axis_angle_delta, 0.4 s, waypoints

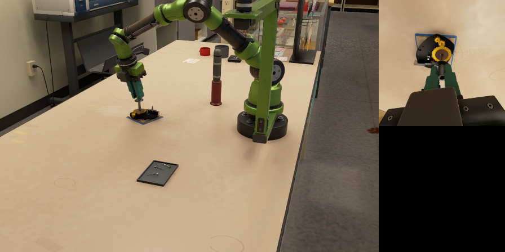R 448 41 89, -12 -25 -96, 98 -19 -7, 14. Camera -180 1260 576, 30 -86 -41, -94 -33 0

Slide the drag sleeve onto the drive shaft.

position: -0.2 -0.1 -0.2; rotation: 0.67 -0.74 -0.01 4.0; gripper: 0.9
